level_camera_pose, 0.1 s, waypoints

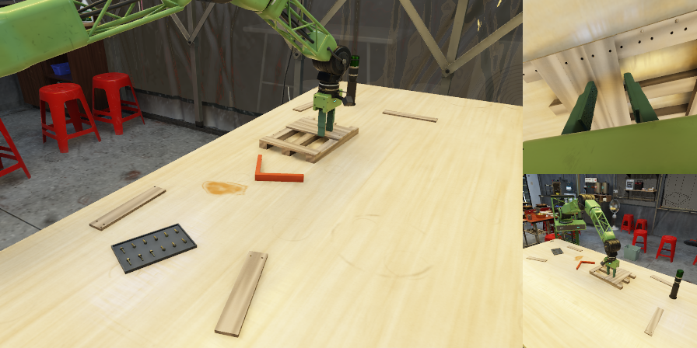R 214 477 1235, 0 100 0, -60 0 -80, 45. Base. Camera 506, 0 45 89, 100 0 0
R553619559500600500440500420045 B500500500

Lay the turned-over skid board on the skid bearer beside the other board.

R553618559500600500440500420045
